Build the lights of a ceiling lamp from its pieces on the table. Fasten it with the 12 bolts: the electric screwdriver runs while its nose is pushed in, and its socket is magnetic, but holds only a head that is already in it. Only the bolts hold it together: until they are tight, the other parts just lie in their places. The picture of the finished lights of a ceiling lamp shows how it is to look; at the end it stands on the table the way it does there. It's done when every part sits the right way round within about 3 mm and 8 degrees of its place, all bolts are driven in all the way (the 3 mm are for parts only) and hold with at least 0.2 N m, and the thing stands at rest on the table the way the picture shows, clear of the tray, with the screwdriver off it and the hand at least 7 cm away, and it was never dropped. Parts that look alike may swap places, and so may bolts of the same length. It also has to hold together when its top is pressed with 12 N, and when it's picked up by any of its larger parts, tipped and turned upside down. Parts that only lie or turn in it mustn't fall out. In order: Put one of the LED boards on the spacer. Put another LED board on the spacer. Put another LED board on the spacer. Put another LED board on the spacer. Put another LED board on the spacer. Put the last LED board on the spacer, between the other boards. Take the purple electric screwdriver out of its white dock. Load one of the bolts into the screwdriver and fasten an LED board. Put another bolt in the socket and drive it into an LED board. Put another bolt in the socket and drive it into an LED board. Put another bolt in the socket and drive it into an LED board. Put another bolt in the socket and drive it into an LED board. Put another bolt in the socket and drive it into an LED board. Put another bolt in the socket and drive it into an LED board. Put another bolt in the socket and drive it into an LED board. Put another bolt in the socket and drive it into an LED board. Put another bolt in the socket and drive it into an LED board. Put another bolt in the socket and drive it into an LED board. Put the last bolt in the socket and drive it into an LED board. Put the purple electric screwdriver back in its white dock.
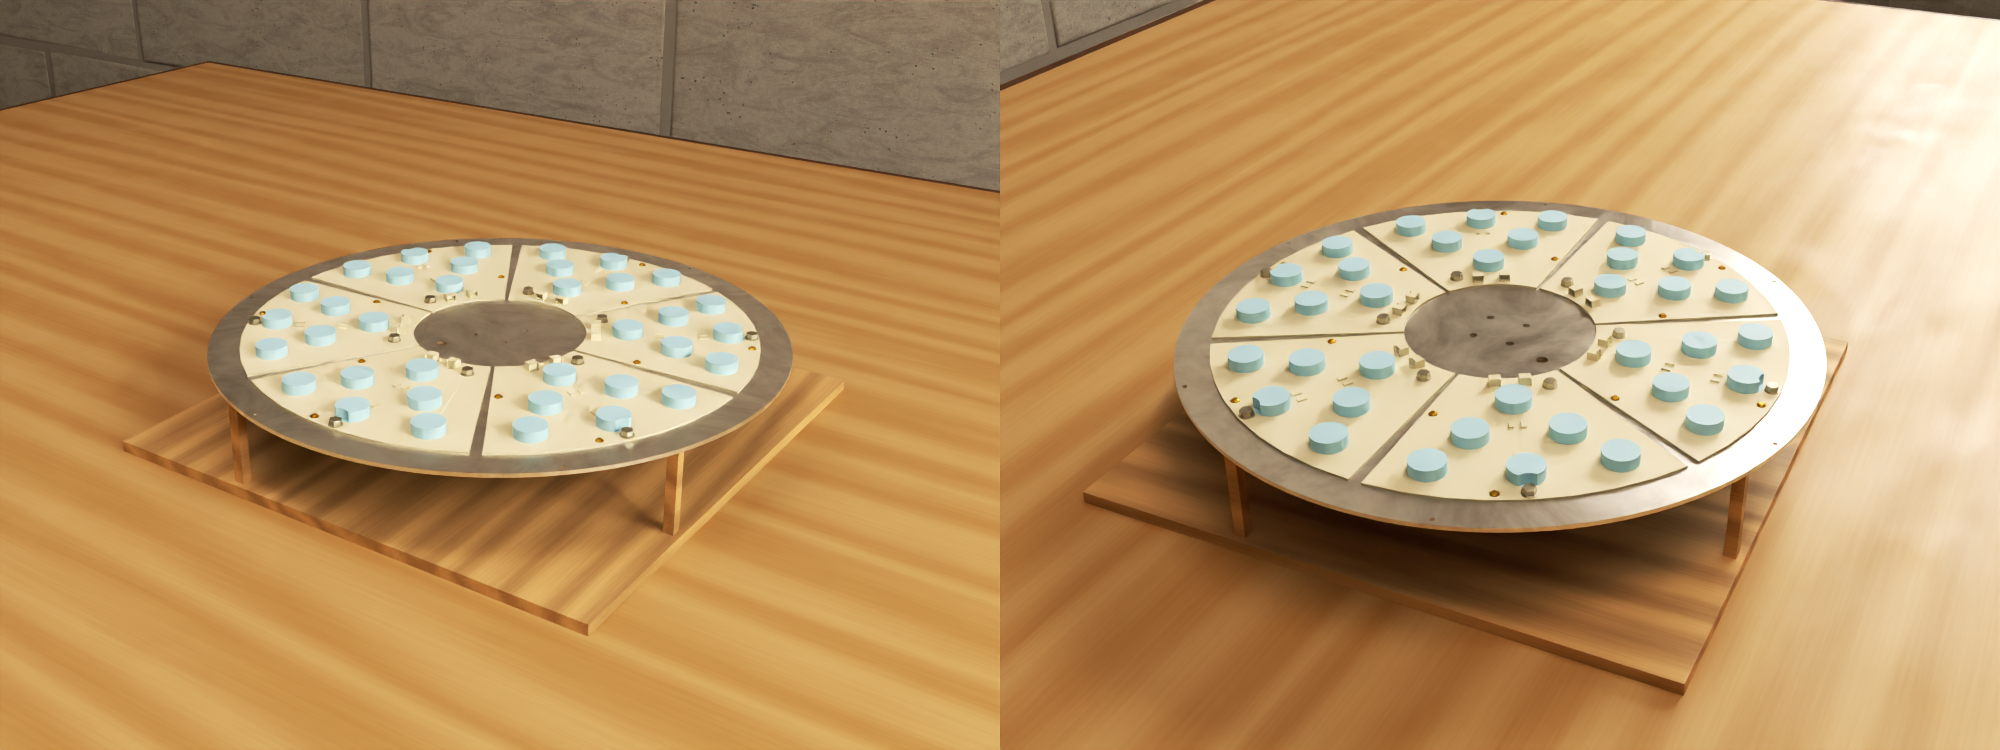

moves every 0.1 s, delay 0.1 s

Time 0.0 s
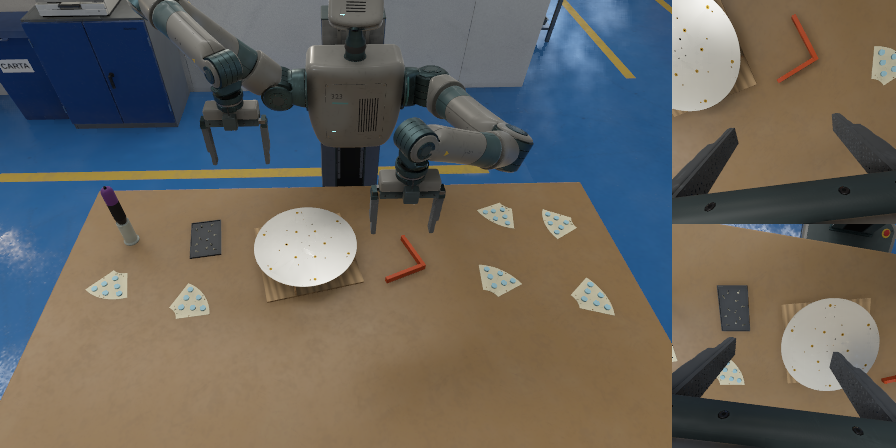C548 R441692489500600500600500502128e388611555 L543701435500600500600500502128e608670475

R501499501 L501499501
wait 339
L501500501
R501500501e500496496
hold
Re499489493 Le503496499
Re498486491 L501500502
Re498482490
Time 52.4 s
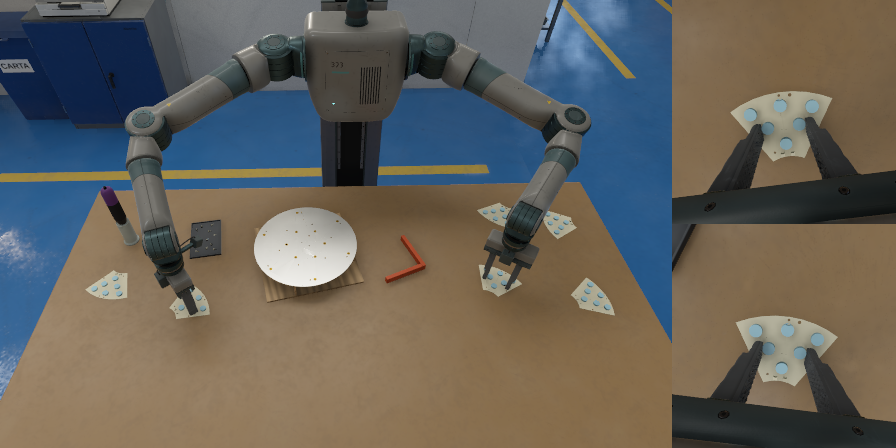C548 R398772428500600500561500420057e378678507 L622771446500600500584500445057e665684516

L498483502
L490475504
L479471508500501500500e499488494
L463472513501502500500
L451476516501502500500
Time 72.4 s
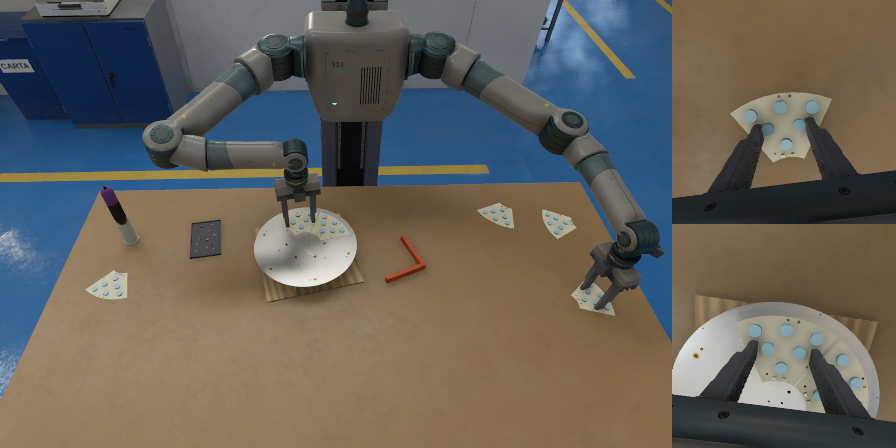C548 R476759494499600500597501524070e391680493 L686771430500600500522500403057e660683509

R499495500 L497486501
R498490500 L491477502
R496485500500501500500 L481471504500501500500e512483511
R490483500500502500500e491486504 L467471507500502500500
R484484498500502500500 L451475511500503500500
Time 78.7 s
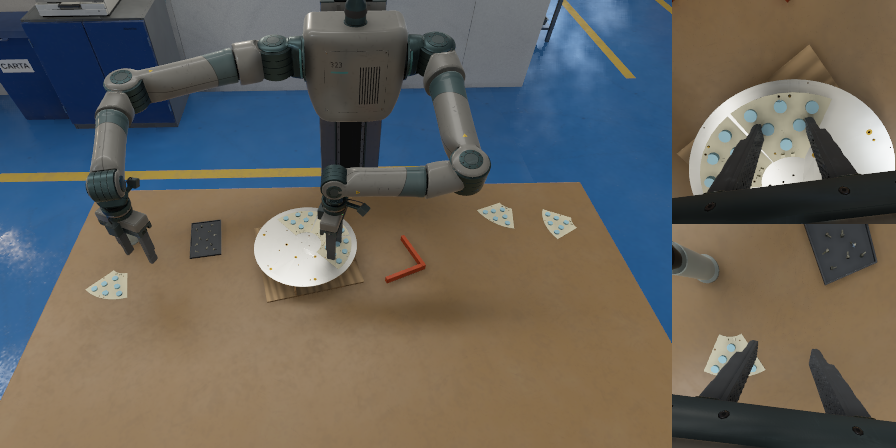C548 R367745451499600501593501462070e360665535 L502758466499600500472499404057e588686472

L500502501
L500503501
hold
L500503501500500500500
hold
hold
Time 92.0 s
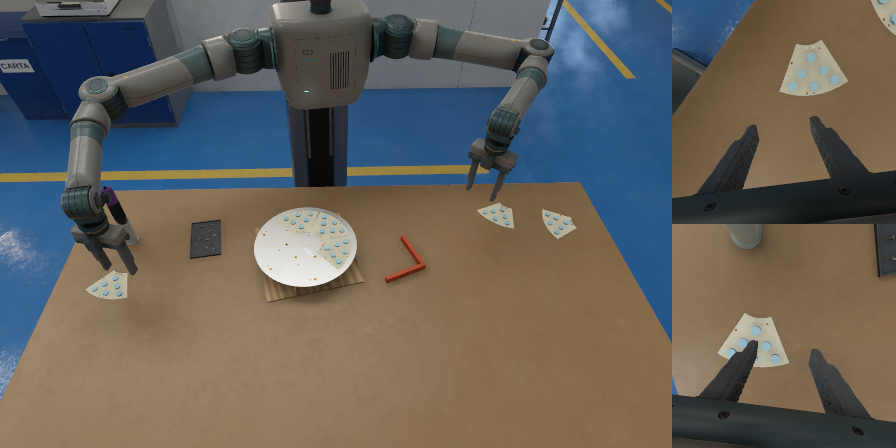C548 R349755446500600501598501479070e344668528 L621746512499600500577500436070e658670586

R471525501 L548540509
R478522502 L542540508
R487517501 L533536507
R493513500 L521529505
R497510499 L511521503
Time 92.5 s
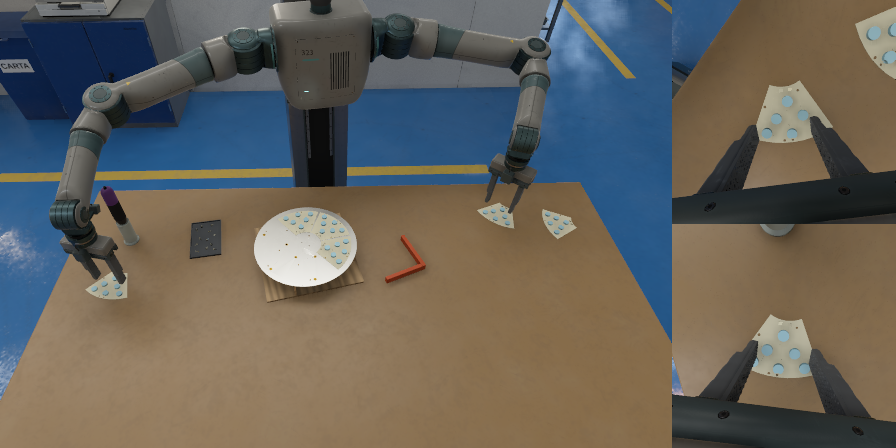C548 R339766446500600500598500479070e345672527 L639763515499600500577501436070e659673594

R499507499 L504513501
hold
hold
L500500501
hold
hold
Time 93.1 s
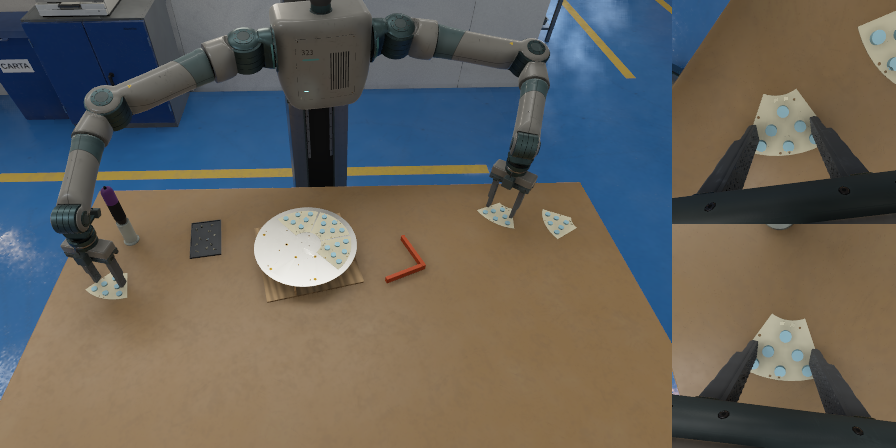C548 R338768446499600500598501479070e346674526 L641768515500600500577500436070e659675594

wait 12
R500500501 L501501501
R501503501 L501504500
R501505501 L501506500
R500506501 L500507500
R499505501 L501506501
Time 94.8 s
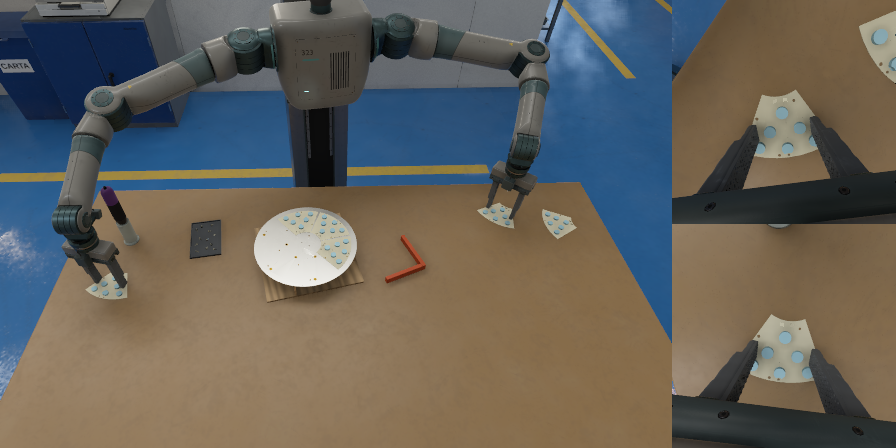C548 R338770446499600500598501479070e346674526 L641770515500600500577500436070e659675594

R499504501 L501505501
R499503501
hold
hold
L500500501
R500499501500500500482 L500500501500500500482e500497497
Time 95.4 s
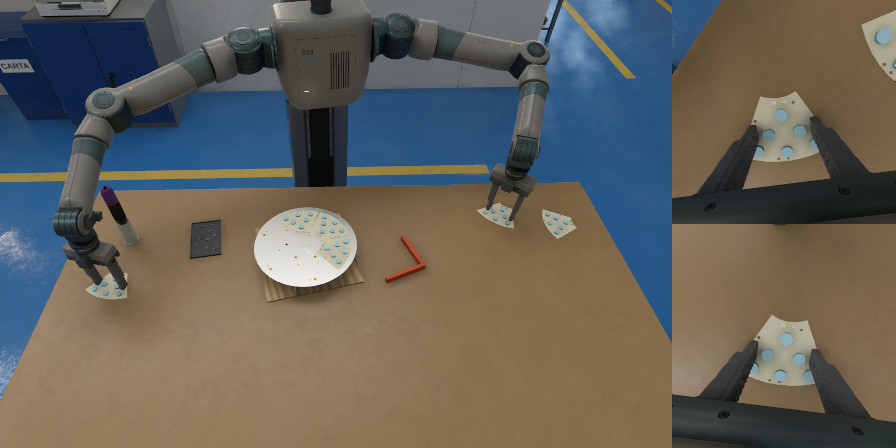C548 R338772446499600500598501479070e346675525 L641772515500600500577500436070e659676593

hold
hold
hold
R500500501
hold
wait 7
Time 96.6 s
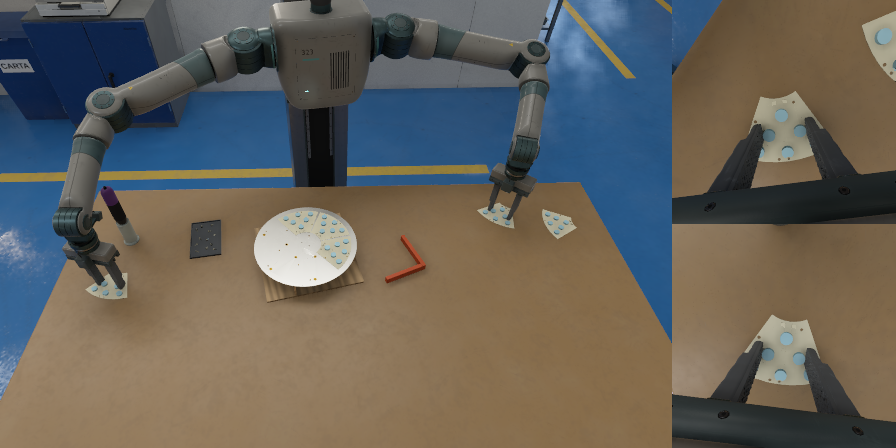C548 R338771446499600500598501479057e346675525 L641772515500600500577500436057e659675593

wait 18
L500499501
L500493501
L498485500
L491475496500498500500
L481470490500497500500
L467472483500496500500
L454478479500495500500
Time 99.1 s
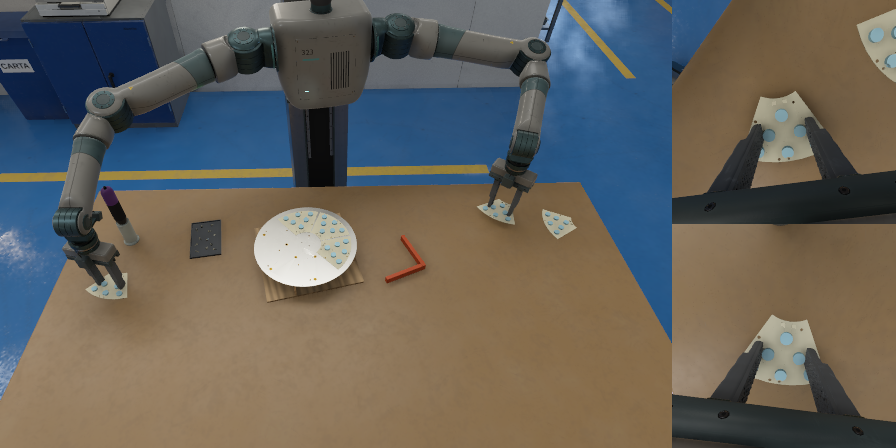C548 R338771446499600500598501479057e346675525 L639765513500600500578500438057e659674593

L446484477500493500500
L443488478500492500500
L441492477500491500500e488507454
L439495476500490500500
L438495475500490500500
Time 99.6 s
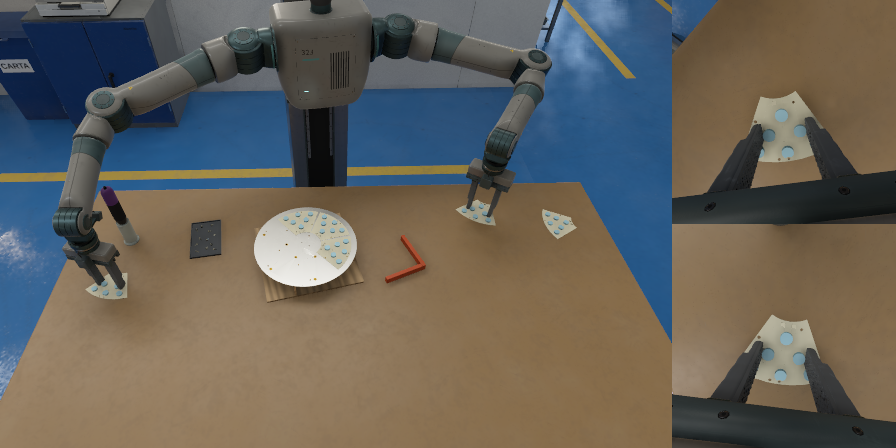C548 R338771446499600500598501479057e346675525 L616758504500600500584500446057e655676578

L438495476500490501500
L439493476500489501500
L439492476500489501500
L438493476500488500500e468507446
L439495475500488500500
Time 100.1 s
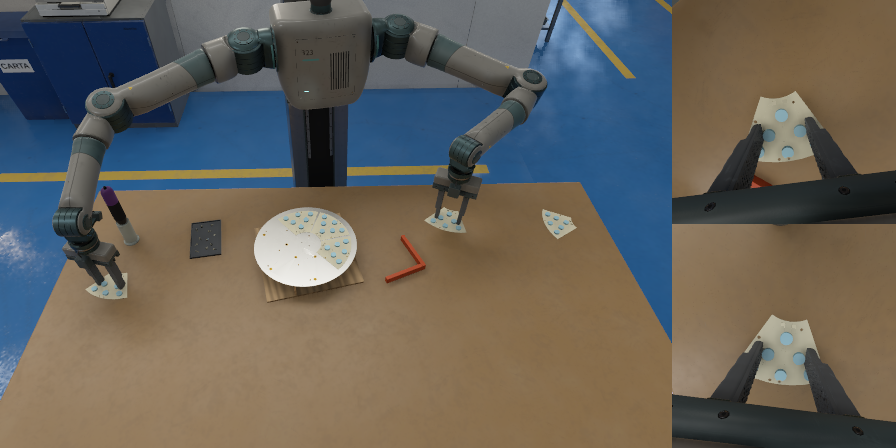C548 R338771446499600500598501479057e346675526 L588755493500600500592500461057e646681556

L440496475500488500500
L440496476500488500500
L440496477499488500500
L441496477499488500500e456504456
L441494476499488501500
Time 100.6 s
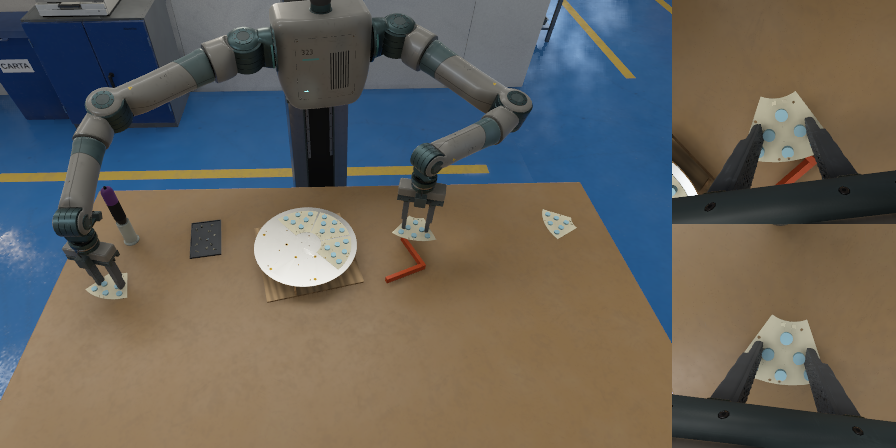C548 R338771446499600500598501479057e346675525 L561754482501600501598500479057e628684533

L442492475500488501500
L442491475500488501500
L441492475499488500500
L440491475499489500500
L440490475499490500500e442496469
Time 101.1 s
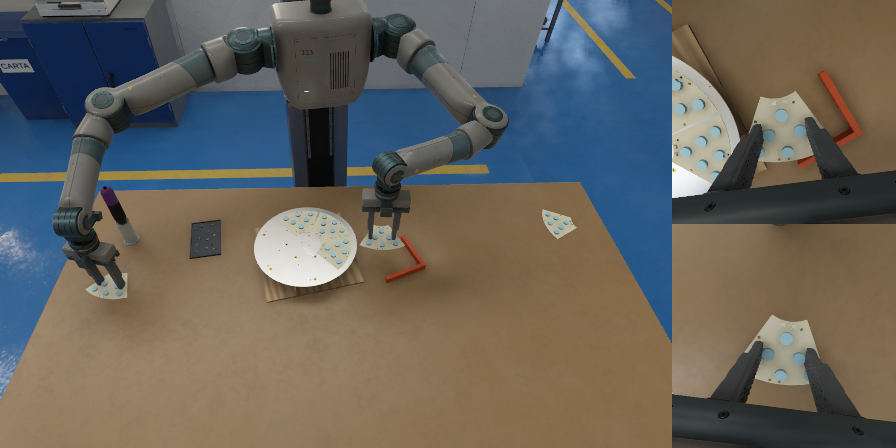C548 R338771446499600500598501479057e346675526 L535751471500600501600500498057e607685516

L441491475499490500500
L442493475499490500500
L441496475499491500500
L440499474499492501500
L442504476499493501500e434498486
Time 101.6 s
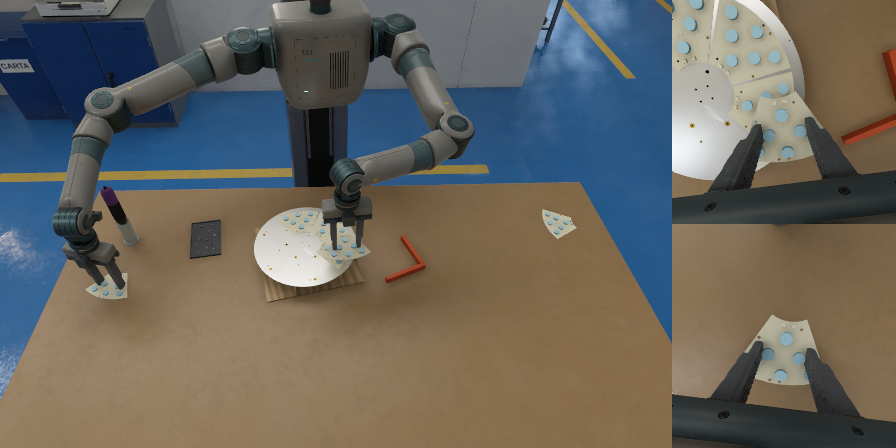C548 R338771446499600500598501479057e346675526 L508748460501600502599499513057e580683505

L446509480499493500500
L459514485498495500500
L473518490
L488518494
L496515498
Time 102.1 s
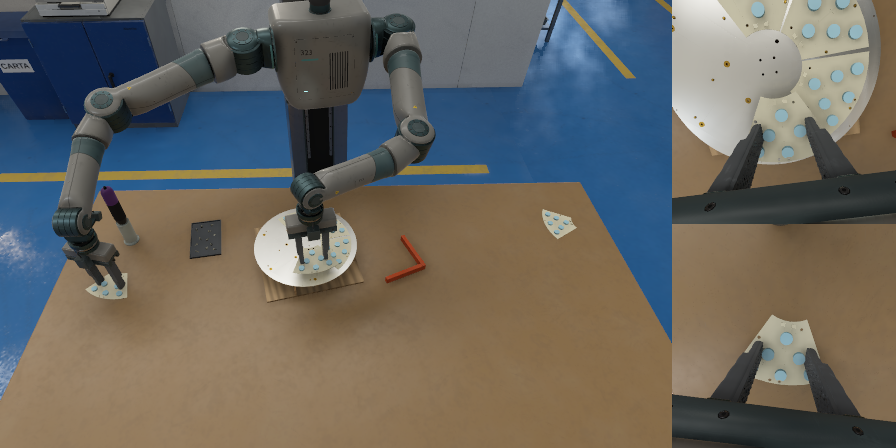C548 R338771446500600500598500479057e346674526 L486752452501600501598499522057e555684501

L500509500
hold
hold
hold
L501499501500499500500
hold
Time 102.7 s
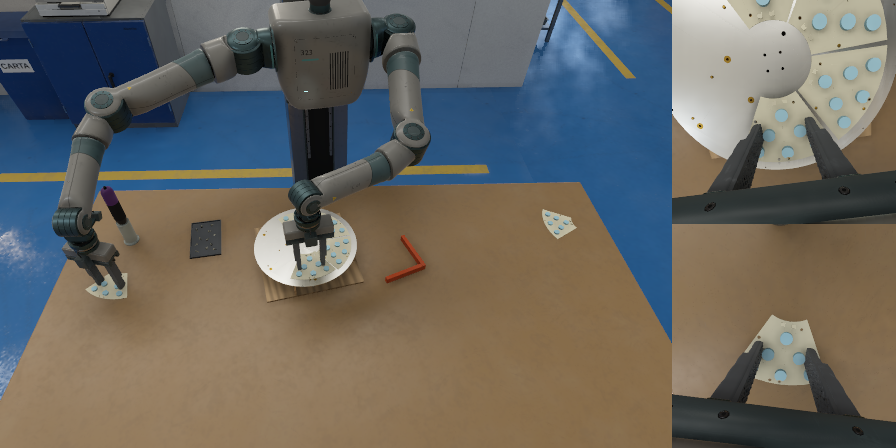C548 R338771446500600500598500479057e346675526 L485757451500600500598500522057e554686502

hold
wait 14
L501500501
hold
L501501501
L501501501
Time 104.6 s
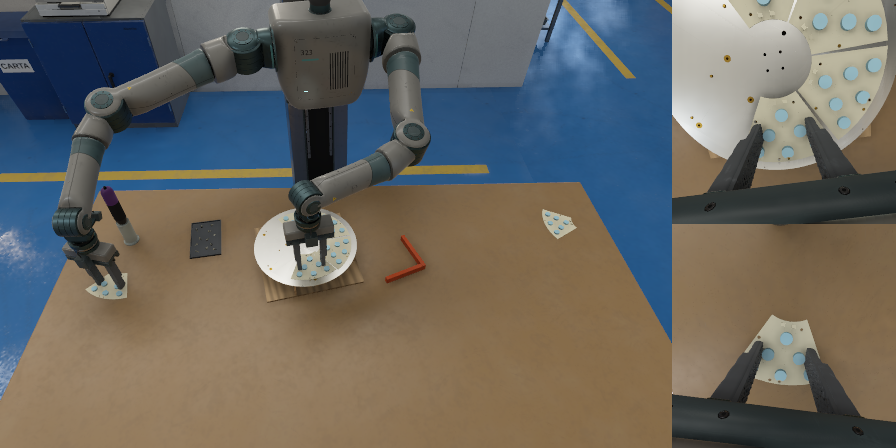C548 R338771446500600500598500479057e346675526 L485757451500600500597500523057e554686502

L501502500
hold
L501502500
L501502500
L501502501
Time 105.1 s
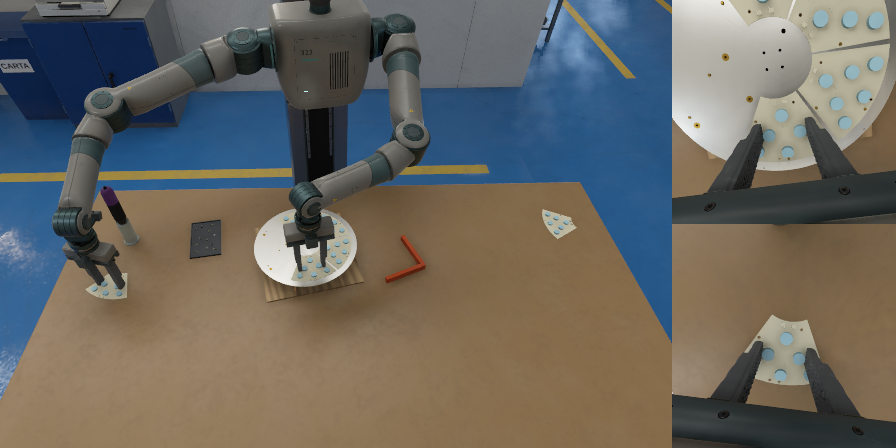C548 R338771446500600500598500479057e346675526 L485758451500600500597500523057e554687502

L501503501
hold
hold
hold
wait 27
L500502500500500500515
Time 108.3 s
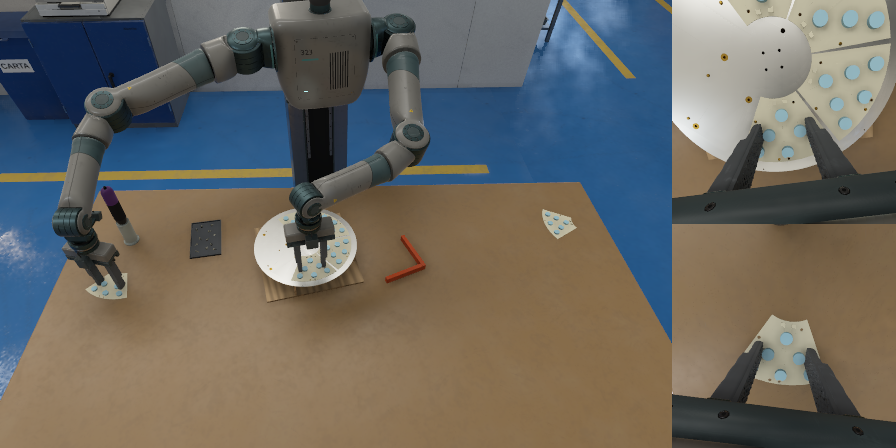C548 R338771446500600500598500479057e346675526 L486759451500600500597500523057e554687502

L500502500500500500513
hold
hold
L501501502
R500495501 L502495502
R500490501 L504488503500501500500
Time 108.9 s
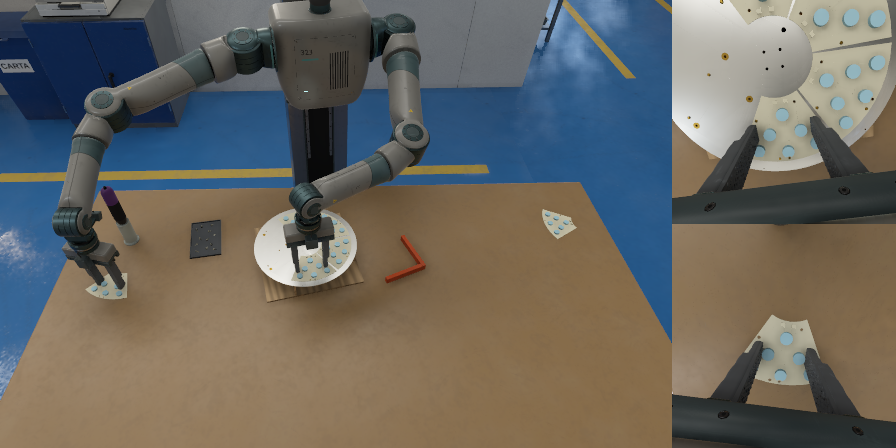C548 R338771446500600500598500479057e346675526 L485759451500600500597500523070e553687502

R503483501 L512480505500502500500
R507478501500501500500 L523477508500504500500
R515476502500502500500e498489501 L539481512500507500500e539490501
R523477504500502500500 L552487515500509500500
R532479506500503500500 L561494517501511500500
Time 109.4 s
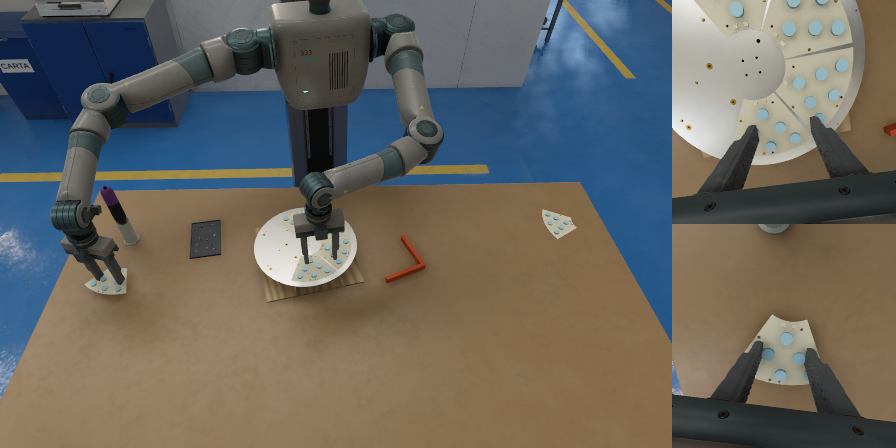C548 R341764446499600500597501477057e345672527 L495751453500600500599500517070e562684502

R539481507500504500500 L564499519501512500500
R542484508500505500500 L564502519501513500500
R543487508500505499500 L563504519501514500500e556500520
R543491507500505499500 L562504519501515500500
R544493506500506499500 L562504519500516500500
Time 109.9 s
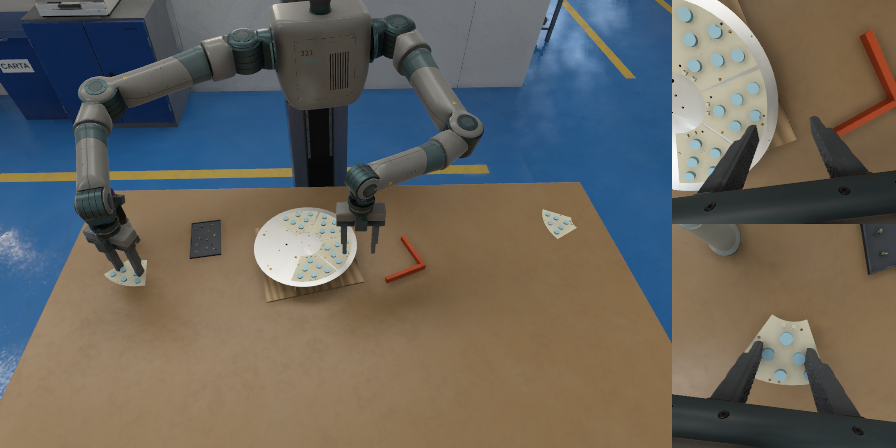C548 R358757448499600500596501471057e343668530 L522752460500600500600500497070e590684508

R545495505501506500500 L564504519500516500500
R546495505501506500500 L566504519501517500500
R547495506500506500500 L566503519501517500500
R546495506500506500500e509498486 L565504520501518500500e546494534
R545495506500507499500 L564503520500518500500
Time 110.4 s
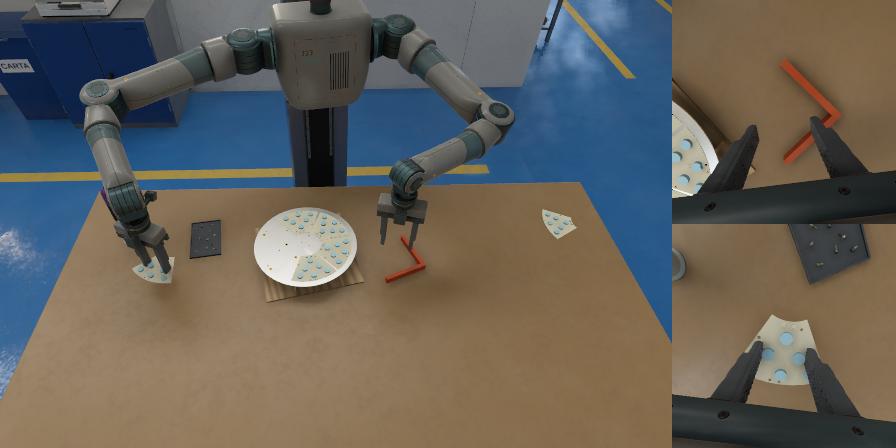C548 R378756449499600500593501462057e345669526 L551754468500600500596500472070e614684521

R545494505500507499500 L565501519500519499500
R544494505500507499500 L564501519500519500500
R544494505500507500500 L564503521500519500500
R545494505500507500500 L564503520500519500500
R546495506500507500500 L564501518500519500500e529491538
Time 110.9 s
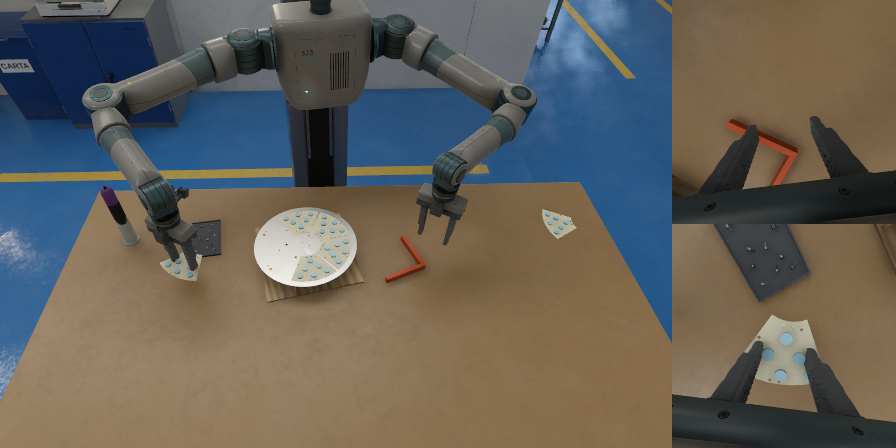C548 R397754451499600500588501452057e349668520 L580755476500600500584500445070e633681538

R547495507500507500500 L564501517500519500500
R547495507500507499500 L565502516500519499500
R545494506500507499500 L565504517500519499500
R544493504500507499500 L564504517500519500500
R544492504500507500500e524499476 L563502519500519500500
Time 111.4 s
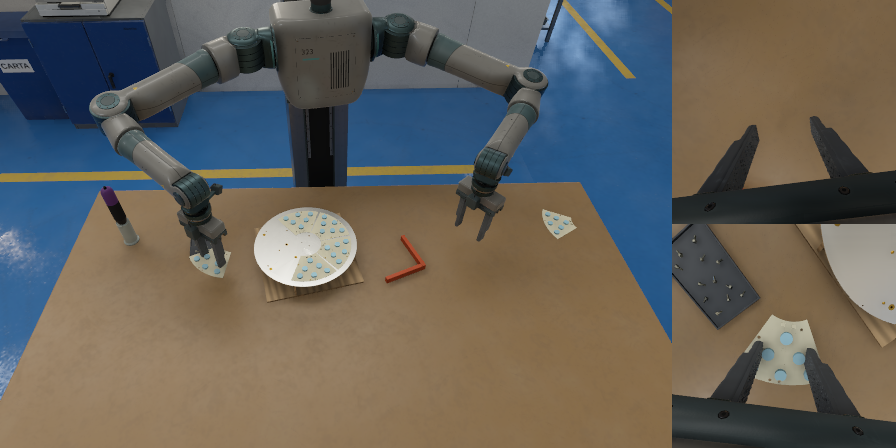C548 R418752453500600500582500443057e356669512 L608756482500600500564500423070e646678555

R545493504500507500500 L563500520500518500500e516492533
R546493505500506500500 L563500520499518499500
R546494506500506500500 L564501519499517499500
R545494507500506500500e529500477 L564503519500517499500
R544496507500505500500 L564503518500516500500
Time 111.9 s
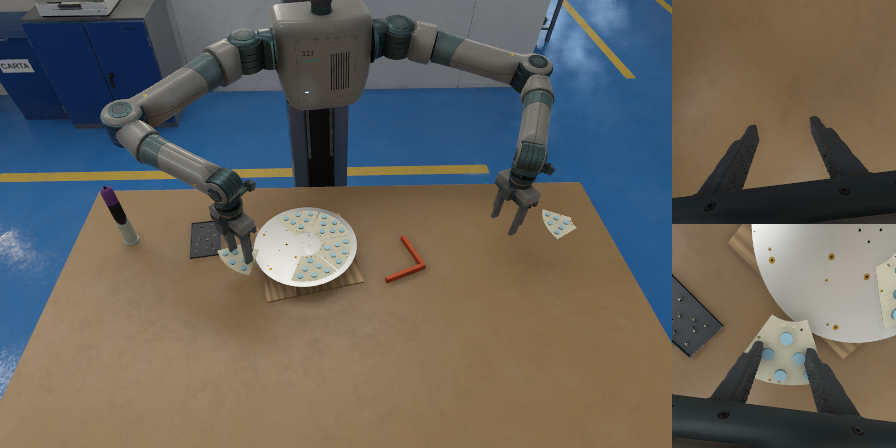C548 R438749454499600500576501435057e366669502 L637757490500600500540500409070e654675571

R544497507500505499500 L564503517500516500500
R545498506500505499500 L564502516500515499500e503497512
R543501506500504499500 L563503516500514499500
R538505506500503500500 L562503517499513499500
R528511505500502500500 L561506518499511499500
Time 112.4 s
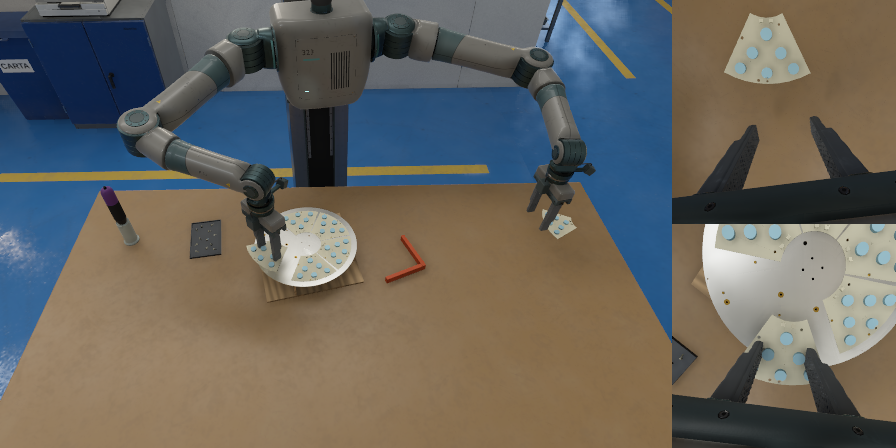C548 R458748456499600500571501429057e379669492 L665759496499600500518500402070e656674579

R520514503500502499500 L558508517499510499500
R510514502 L548512515500508499500
R504513501 L534516512500506499500
R500511501 L519516507
R498509500 L508514504
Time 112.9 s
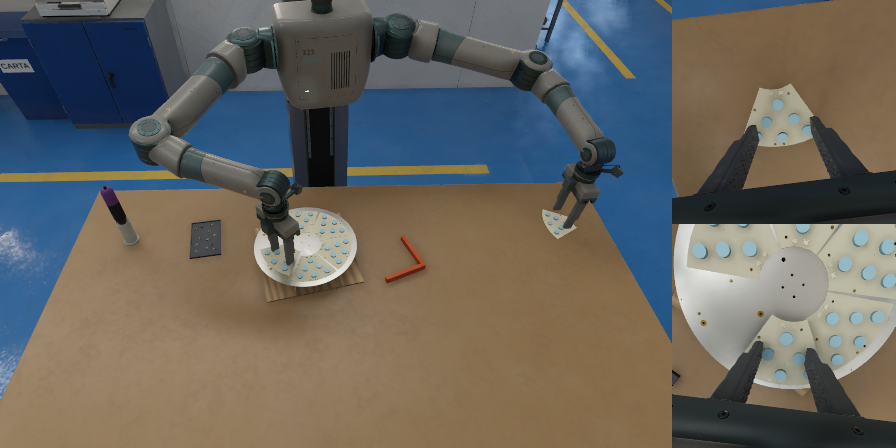C548 R465754457500600501569501428057e386673489 L687765502499600500505500400070e656676579

L501509501
R499502501
R499500501
R499500501500500501500 L499499501
hold
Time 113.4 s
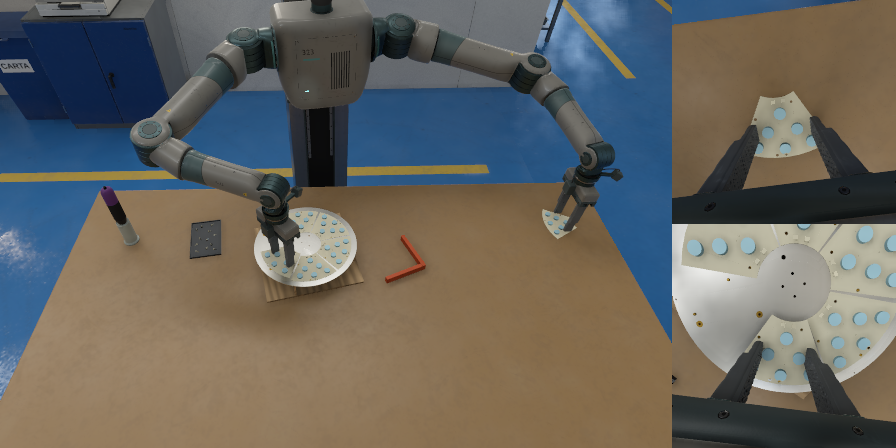C548 R465756457500600501569500428057e386675489 L689768503500600500505500400070e655678578

hold
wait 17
R499500500 L498500501
R498502500 L497503502
L498506502
R498502500 L499506502e499501494
